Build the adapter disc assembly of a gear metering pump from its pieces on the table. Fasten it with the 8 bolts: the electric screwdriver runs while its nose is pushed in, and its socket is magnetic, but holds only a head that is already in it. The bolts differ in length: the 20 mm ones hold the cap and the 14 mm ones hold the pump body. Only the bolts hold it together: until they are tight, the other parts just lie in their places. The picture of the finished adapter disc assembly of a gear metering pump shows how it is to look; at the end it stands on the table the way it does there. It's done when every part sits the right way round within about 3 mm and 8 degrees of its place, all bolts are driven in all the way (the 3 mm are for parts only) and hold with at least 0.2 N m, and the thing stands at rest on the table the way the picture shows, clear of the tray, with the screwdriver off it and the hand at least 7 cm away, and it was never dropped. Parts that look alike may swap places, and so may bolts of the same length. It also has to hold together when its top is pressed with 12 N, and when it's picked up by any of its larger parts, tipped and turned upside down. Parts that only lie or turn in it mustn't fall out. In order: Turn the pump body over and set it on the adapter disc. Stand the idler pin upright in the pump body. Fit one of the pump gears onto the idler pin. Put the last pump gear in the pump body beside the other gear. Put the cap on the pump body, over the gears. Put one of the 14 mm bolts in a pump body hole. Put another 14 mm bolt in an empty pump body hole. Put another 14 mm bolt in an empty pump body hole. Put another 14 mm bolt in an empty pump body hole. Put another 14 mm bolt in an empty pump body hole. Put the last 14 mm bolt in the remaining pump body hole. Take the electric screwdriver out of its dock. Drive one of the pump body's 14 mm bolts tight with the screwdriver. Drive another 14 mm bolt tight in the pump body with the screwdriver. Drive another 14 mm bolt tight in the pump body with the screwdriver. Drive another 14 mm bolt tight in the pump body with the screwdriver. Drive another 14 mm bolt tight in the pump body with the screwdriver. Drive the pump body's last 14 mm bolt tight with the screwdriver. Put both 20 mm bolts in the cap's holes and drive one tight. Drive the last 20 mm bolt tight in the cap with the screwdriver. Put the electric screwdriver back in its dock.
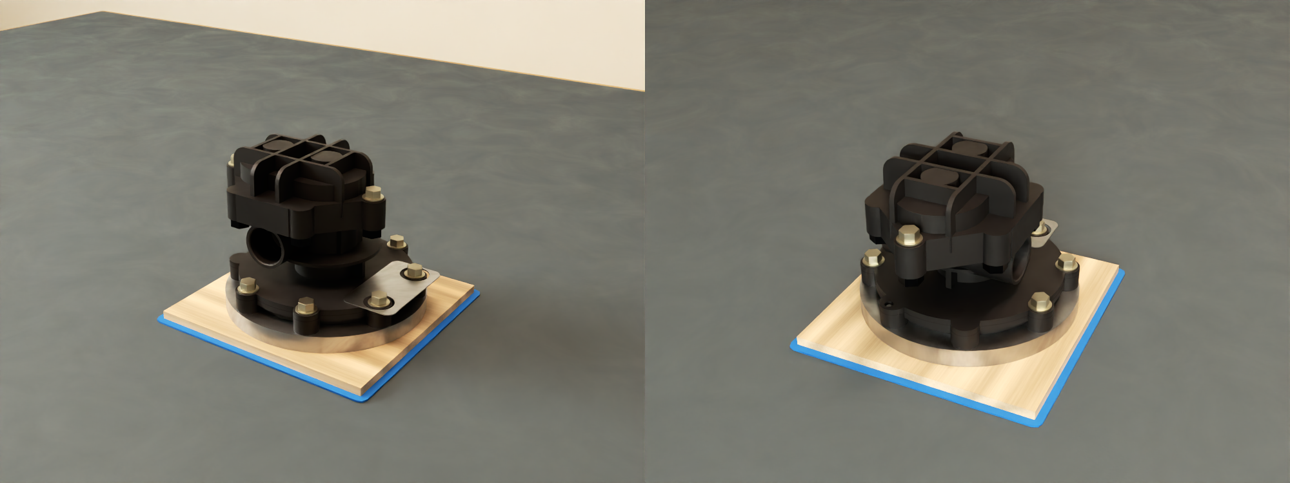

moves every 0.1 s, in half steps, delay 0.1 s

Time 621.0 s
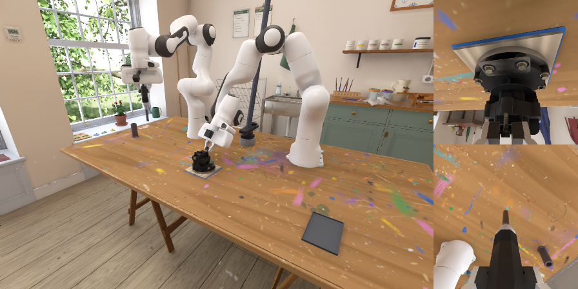C522 R407540526500600500400500498030e473464623 L489603482456583464566502425010e563481513

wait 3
L502502498
L502504498
L500506500
L498506500
L500508500
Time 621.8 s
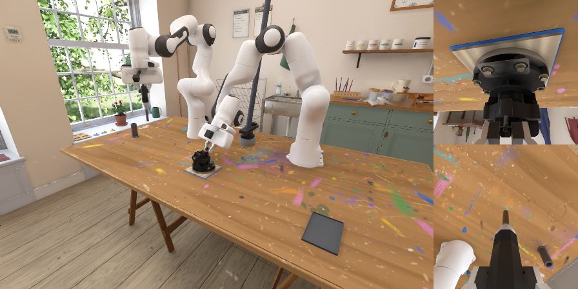C522 R407540526500600500400500498030e473464623 L489603482457583464566502425010e562481513

L500506500
L500504502
hold
L500502500
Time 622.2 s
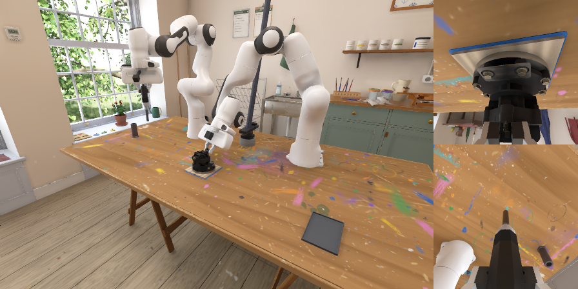C522 R407540526500600500400500498030e473464623 L489605482456583464566502425010e561482513

hold
hold
L500502498
hold
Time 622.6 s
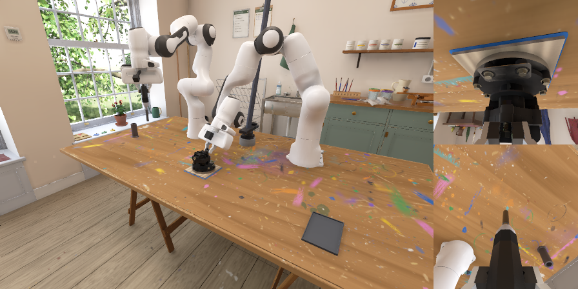C522 R407540526500600500400500498030e473464623 L489605482456582464566502425010e561482513

L502502498
hold
L502502500
hold
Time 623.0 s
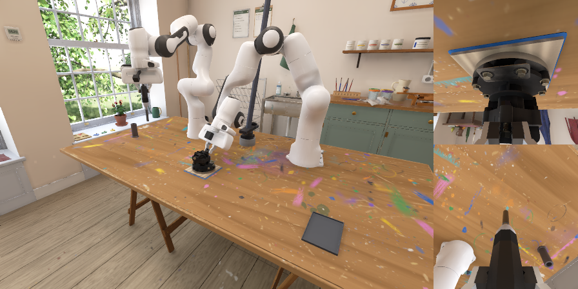C522 R407540526500600500400500498030e473464623 L489605482456583464566502425010e561482512

L500500500
L500500500500500500514
L500500500500500500505
hold
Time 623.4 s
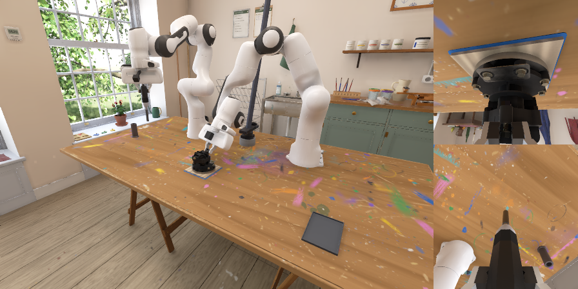C522 R407540526500600500400500498030e473464623 L489605482456583464566502425010e561482512

hold
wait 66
R500498498 L500498500
R511500491 L504486504
R526502480 L511468509
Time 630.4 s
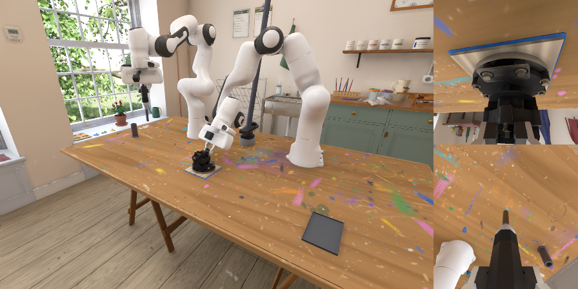C522 R406540526500600500400500498030e473464622 L489605482456583464566502425015e561482512

R545506462 L517448513
R558508449 L521436512
R571510438500502500500 L527430506504504500500
R576510431 L533430491508506501500
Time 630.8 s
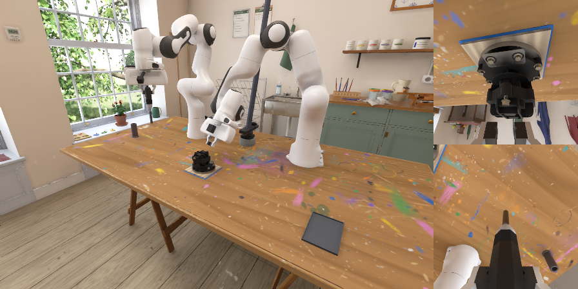C522 R415541518500600500400500499030e473463620 L492595484456582464566503425015e569475514

R580512425 L537430463512510505500
R578514425500500498500 L539432442517514507500
R569512436 L539446438519512506500
R556508449 L534462449516512505500
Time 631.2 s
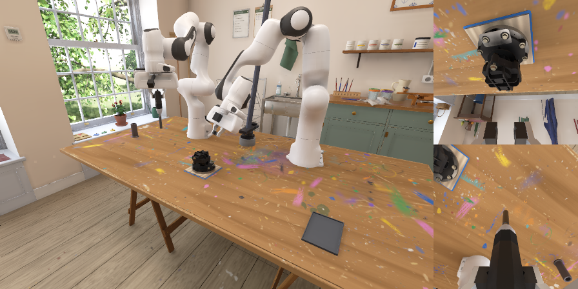C522 R431544503500600501400500500030e471461612 L499580478451583475559511420015e588464503

R546506456498500496500 L532472453514510503500
R550510452 L534466447514512503500e587488479
R561514439497500494500 L543458434518514502500
R572516428497498494500 L552456423520514502500
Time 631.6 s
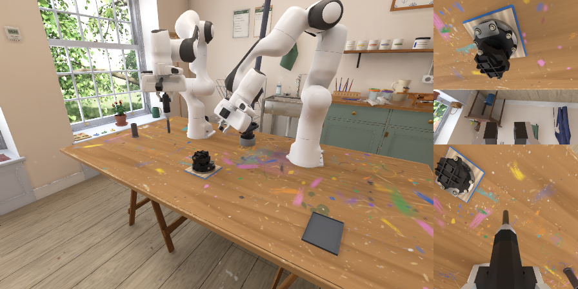C522 R443546493502600500400502500030e469460605 L506572468447584489552522417015e607460494

R574512425497498494500 L557460419522512500500
R574508427 L557462419522510496500e570506522
R574504429500500502500 L561462417521506490500
R573508436500500504500 L565466418519502486500
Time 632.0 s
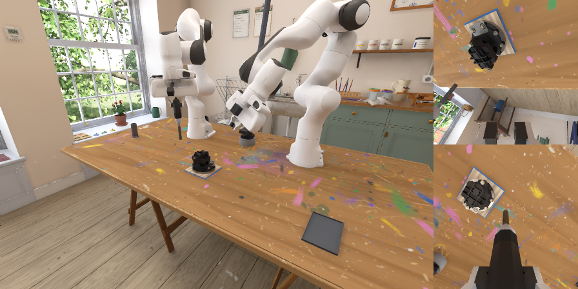C522 R458549478505600499400505499030e467460591 L517564451446584507544535417015e626460496

R572514444501500506500 L572470422516498481500
R557526457501502506500 L574466429512496473500
R538542475 L575460435507492467500
R515548487 L575452441499490462500
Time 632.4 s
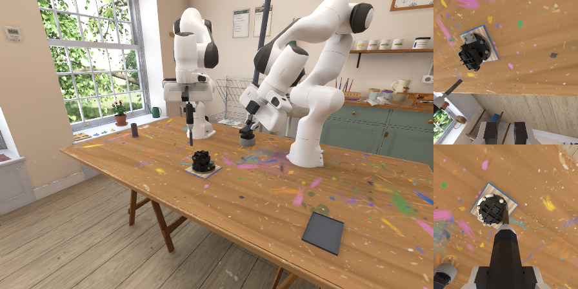C522 R473553466501600501400501500030e467462579 L532557435458589517549538421015e630461501

R506544496 L576446447490492459500
R500528498 L570444452484494459500
L565448458483494461500
L551460468483494469500
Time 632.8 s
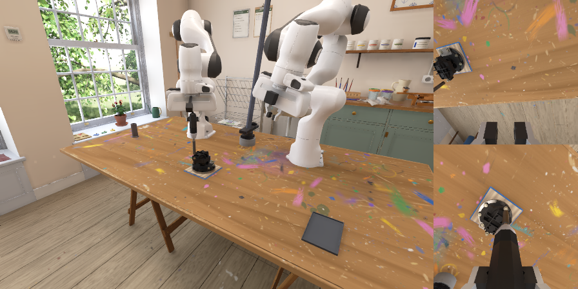C522 R475561464500600500400500501030e467463574 L549546424483598510562519423015e631462507

R500498502 L534474477486494477500
L517488487491496487500
hold
hold
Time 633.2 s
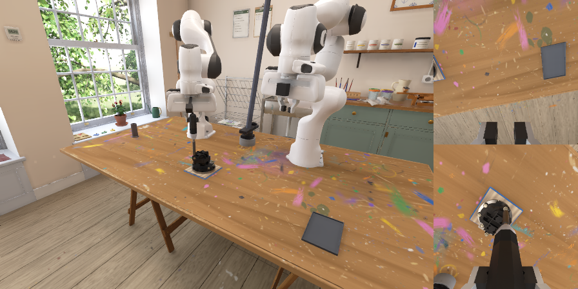C522 R475562464500600500400500501030e467463574 L557540418499600501567501426015e630462511

hold
hold
hold
hold
hold
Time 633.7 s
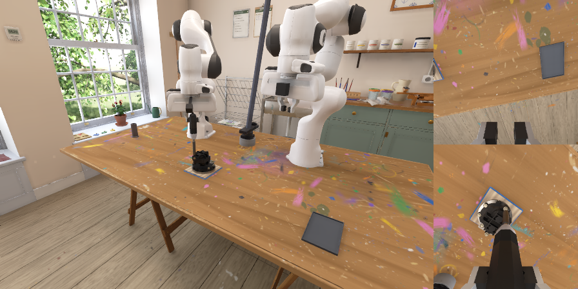C522 R475562464500600500400500501030e467463574 L557540418500600500567500425015e630462511

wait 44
R500502498
R502508496
R502510496502500500500
R502510498
R500508498
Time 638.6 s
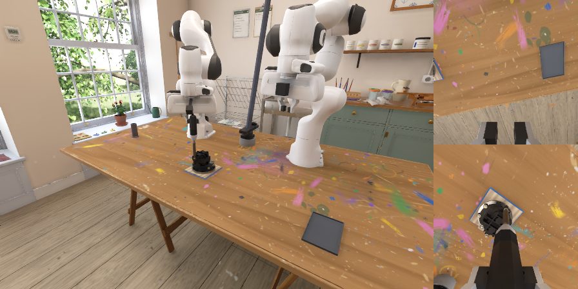C522 R475563464500600501400500501030e467464572 L557540418500600500566500425015e630462511

R500508498
R500508498
R500508500
R500508500
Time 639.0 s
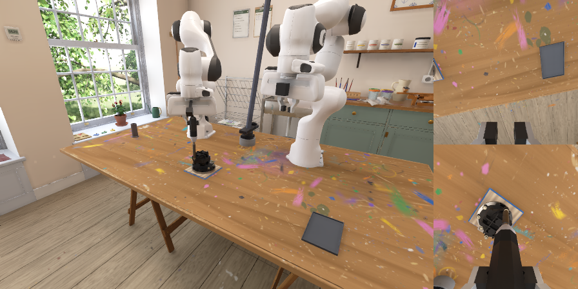C522 R475565463500600501400500501030e466464571 L557540418500600500566500425015e630462511

R500508500500500500500
hold
R500508502
hold
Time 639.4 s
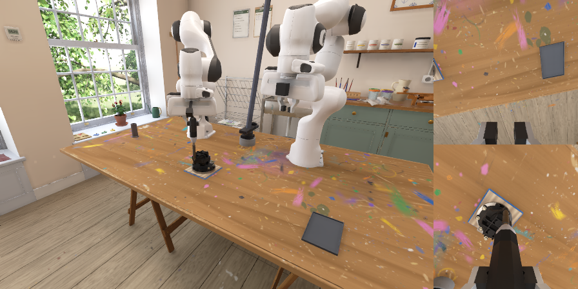C522 R475566463500600501400500501030e466464571 L557540418500600500566500425015e630462511

R500504500
R500506500
hold
R500506502
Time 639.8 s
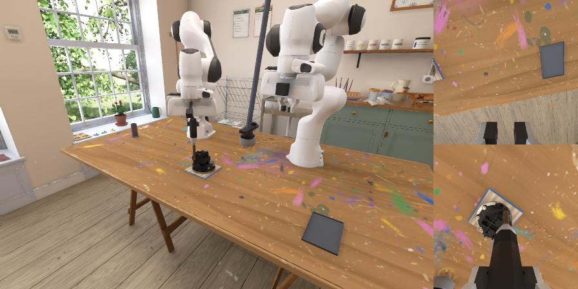C522 R475566463500600501400500501030e466464571 L557540418500600500566500425015e630462511

hold
R498508502
hold
R498508502
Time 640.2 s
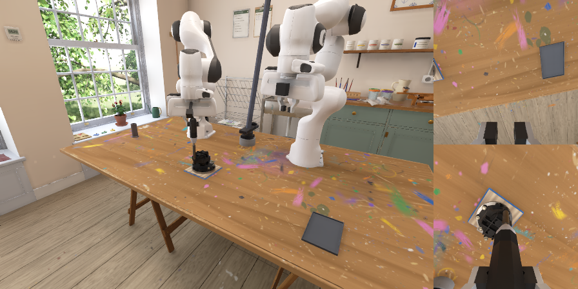C522 R475566463500600501400500501030e466464571 L557540418500600500566500425015e630462511

R500508502
hold
R500508500
R500508502
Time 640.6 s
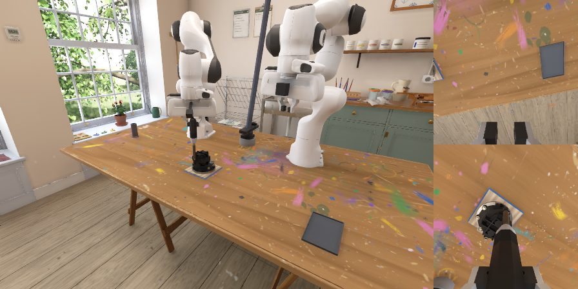C522 R475566463500600501400500501030e466464571 L557540418500600500566500425015e630462511

hold
R500508502
R500508502
hold
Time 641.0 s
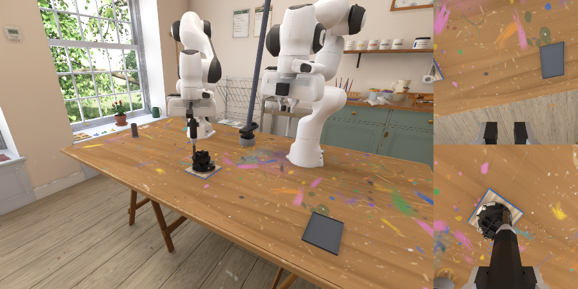C522 R475567464500600501400500501030e466464571 L557540418500600500566500425015e630462511

R498508502
R498508500
hold
hold
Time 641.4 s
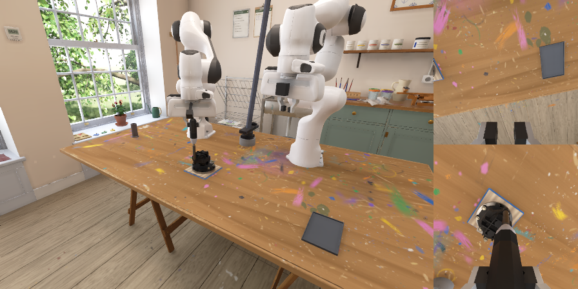C522 R475567464500600501400500501030e466464571 L557540418500600500566500425015e630462511

R500508500
hold
R500506502
hold
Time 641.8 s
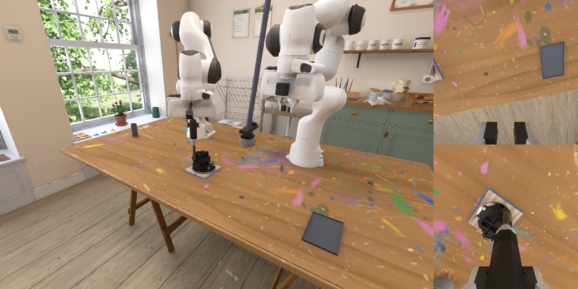C522 R475567463500600501400500501030e466464570 L557540418500600500566500425015e630462511

hold
R500508500
hold
R500508502
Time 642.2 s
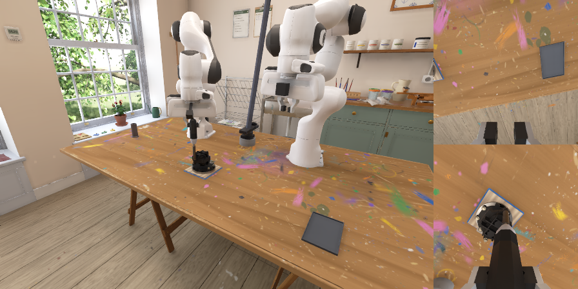C522 R475567463500600501400500501030e466464570 L557540418500600500566500425015e630462511

R500508502
hold
hold
hold
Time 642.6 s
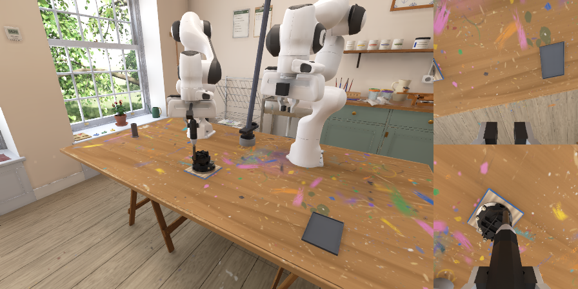C522 R475568463500600501400500501030e466464570 L557540418500600500566500425015e630462511

hold
hold
hold
hold
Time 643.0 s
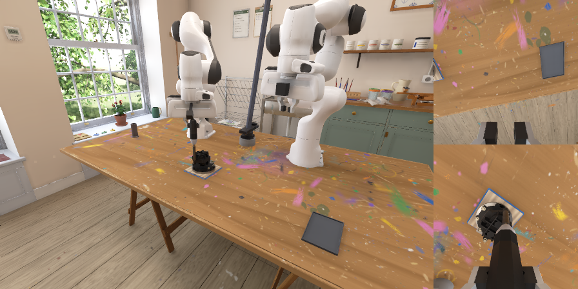C522 R475568463500600501400500501030e466464570 L557540418500600500566500425015e630462511

hold
hold
hold
hold
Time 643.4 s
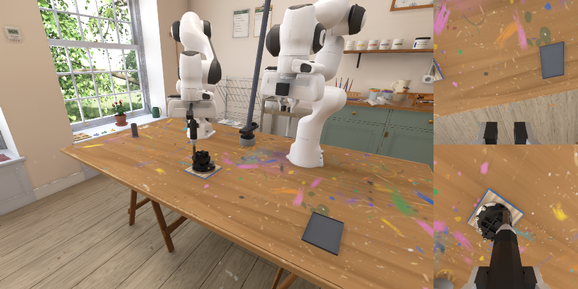C522 R475568464500600501400500501030e466464570 L557540418500600500566500425015e630462511

R500508502
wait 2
R500508502
hold
R500510500
hold
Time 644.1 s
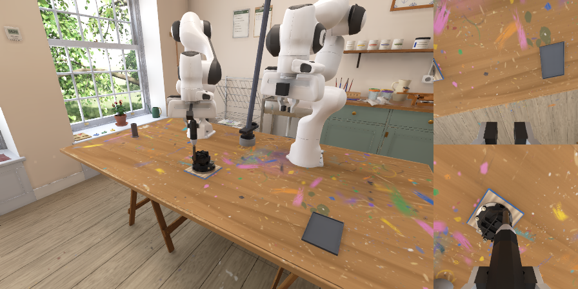C522 R475568464500600501400500501030e466464570 L557540418500600500566500425015e630462511

hold
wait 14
R500504502
R498496502
R498484502
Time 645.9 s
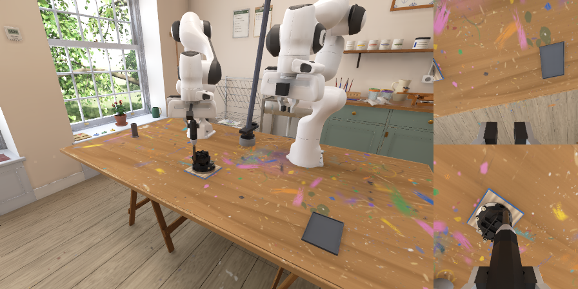C522 R475568463500600501400500501030e466464570 L557540418500600500566500425015e630462511

R498474500
R502456504
R507446509
R518458523
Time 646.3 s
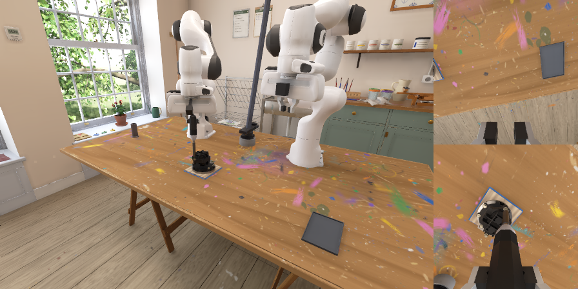C522 R475562464500600501400500501030e467464573 L557540418500600500566500425015e630462511

R529480540
R538496551
R541498555
R539500553
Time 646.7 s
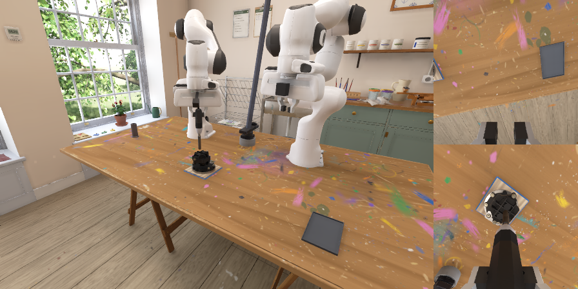C522 R482558473500600501400500501030e469461581 L557540418500600500566500425015e630462511

R538502551
R529510538
R516520519
R504522506
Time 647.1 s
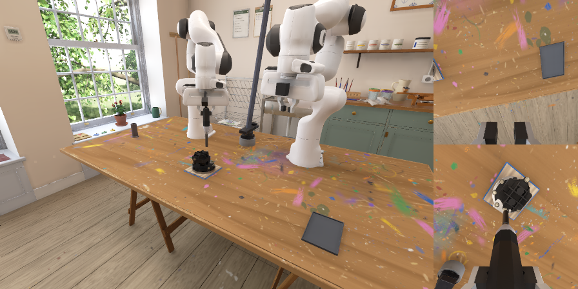C522 R489559482500600501400500501030e471460590 L557540418500600500566500425015e630462511

hold
hold
R500498500
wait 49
R500504500
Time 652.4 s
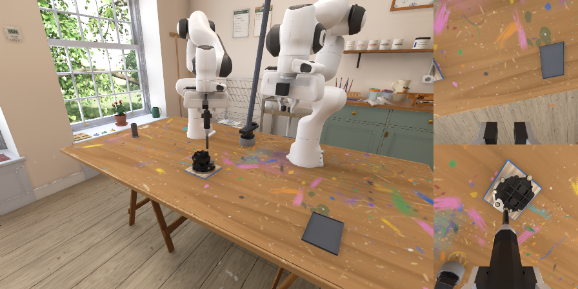C522 R489562482500600501400500501030e471460589 L557540418500600500566500425015e630462511

R500508500
R498512500
R498510498
R498508498
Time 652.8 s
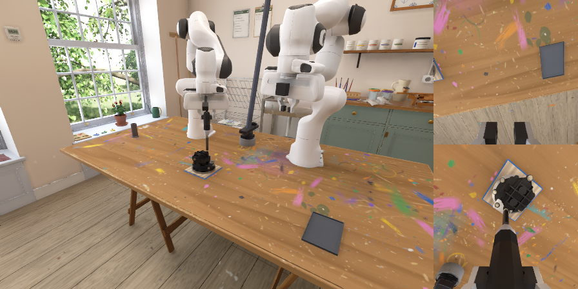C522 R489564482500600501400500501030e471460588 L557540418500600500566500425015e630462511

R500506500
R500506500
R500508502
R500510502
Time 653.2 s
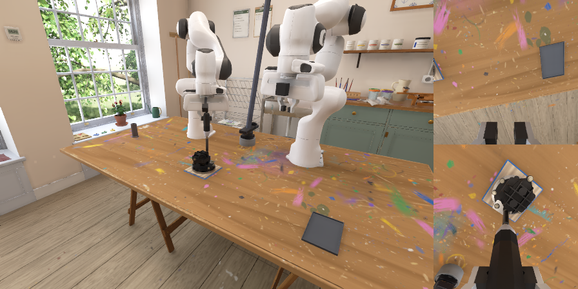C522 R489565482500600501400500501030e471460587 L557540418500600500566500425015e630462511

hold
R502508500
hold
R500506500
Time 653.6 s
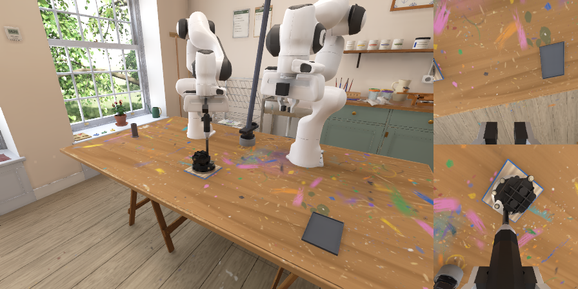C522 R489566482500600501400500501030e471460586 L557540418500600500566500425015e630462511

hold
R500506500
R500506500
R500508502
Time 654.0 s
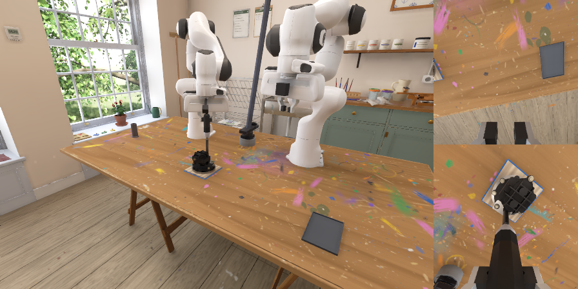C522 R489566482500600501400500501030e471461586 L557540418500600500566500425015e630462511

R500508502
R500508502
R500508502
R500510502
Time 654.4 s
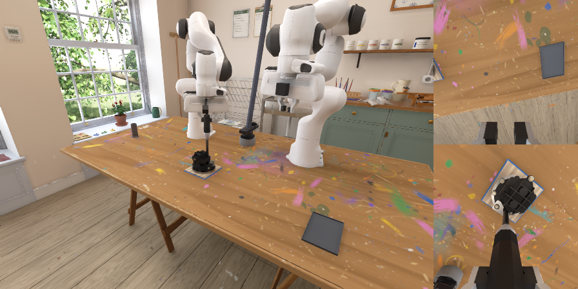C522 R489566482500600501400500501030e471461586 L557540418500600500566500425015e630462511

hold
R498508502
R498510502
hold
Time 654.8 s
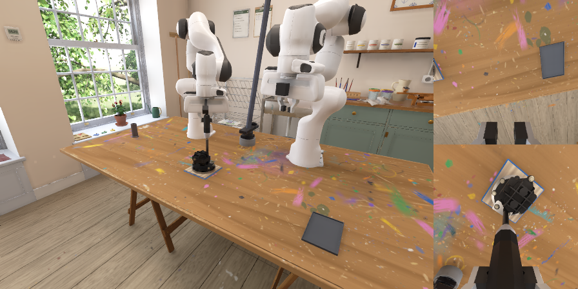C522 R489567482500600501400500501030e471461586 L557540418500600500566500425015e630462511

R500510502
hold
hold
R500510502
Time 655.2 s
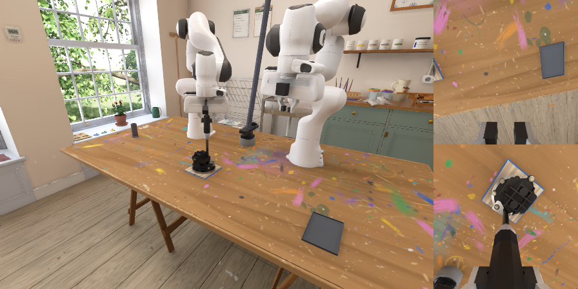C522 R489567482500600501400500501030e471461586 L557540418500600500566500425015e630462511

hold
R500510502
hold
R500510502
